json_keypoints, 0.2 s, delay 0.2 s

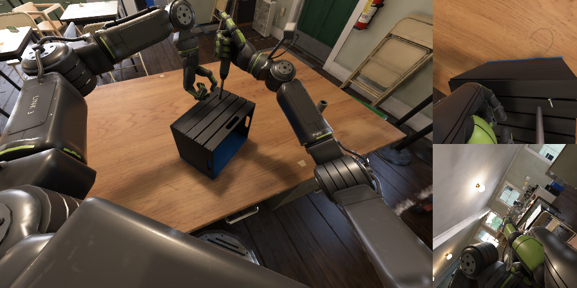R 541 219 408, -45 88 18, 90 43 12, 0, tips 55 100 78, 22 33 63, 5 31 59, -11 29 57, -29 44 72. L 517 196 249, 6 -79 -60, 39 -54 75, 2, tips 17 -35 106, 18 -60 108, 6 -44 74, -10 -40 66, -21 -39 59. Base. Camera 92 27 590, 56 20 -81, 35 -94 0
{"right": {"points": [594.1, 114.1, 385.7, 531.7, 215.0, 406.6, 549.6, 223.6, 408.9], "thumb": [54.5, 100.0, 78.1], "index": [22.2, 33.1, 63.3], "middle": [5.0, 30.7, 59.0], "ring": [-11.1, 29.1, 57.1], "little": [-28.9, 44.1, 72.4]}, "left": {"points": [510.4, 291.8, 321.6, 521.4, 190.5, 257.4, 512.8, 202.4, 240.9], "thumb": [17.5, -34.6, 106.2], "index": [18.3, -59.7, 108.1], "middle": [6.4, -43.6, 74.3], "ring": [-9.6, -40.2, 66.0], "little": [-21.0, -39.1, 59.3]}, "base": [0.0, 0.0, 0.000]}

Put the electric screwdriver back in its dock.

{"right": {"points": [593.9, 113.8, 381.1, 531.7, 214.6, 402.9, 549.7, 223.3, 405.0], "thumb": [55.2, 99.2, 78.3], "index": [21.6, 34.8, 61.4], "middle": [5.5, 33.6, 57.9], "ring": [-11.3, 30.3, 54.1], "little": [-29.0, 44.0, 70.5]}, "left": {"points": [510.6, 291.7, 321.6, 521.5, 190.4, 257.2, 513.0, 202.2, 241.0], "thumb": [17.6, -34.7, 106.9], "index": [18.4, -58.8, 108.2], "middle": [5.8, -43.8, 73.9], "ring": [-10.4, -39.9, 65.6], "little": [-20.8, -39.1, 59.3]}, "base": [0.0, 0.1, 0.000]}
